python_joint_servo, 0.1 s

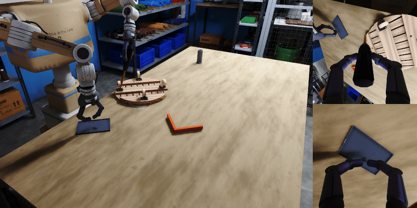R joints 98 13 -121 64 -67 24 69, 462 -214 46, -11 4 -99, 28 96 1, 8, tips 0 -12 130, 0 12 131. L joints 121 34 -111 112 -49 15 101, 416 119 217, 16 -43 -89, -25 86 -46, 26, tips 0 20 145, 0 -22 146. Torso joints 449. Base. Camera 1130 -748 606, -45 73 -51, 85 52 0
right.servo_j([1.713, 0.226, -2.108, 1.118, -1.177, 0.415, 1.200])
right.gripper.move(0.008)
right.move_thumb(0.000, -0.012, 0.130)
right.move_index(0.000, 0.012, 0.131)
left.servo_j([2.117, 0.595, -1.942, 1.961, -0.852, 0.256, 1.770])
left.gripper.move(0.026)
left.move_thumb(0.000, 0.020, 0.145)
left.move_index(0.000, -0.022, 0.146)
torso.move(0.449)
base.move(0.000, 0.000, 0.000)

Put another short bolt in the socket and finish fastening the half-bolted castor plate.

right.servo_j([1.740, 0.229, -2.159, 1.208, -1.110, 0.359, 0.976])
right.gripper.move(0.007)
left.servo_j([2.230, 0.621, -1.991, 2.034, -0.982, 0.302, 1.655])
left.gripper.move(0.011)
left.move_thumb(0.000, -0.011, 0.128)
left.move_index(0.000, 0.023, 0.118)
torso.move(0.450)
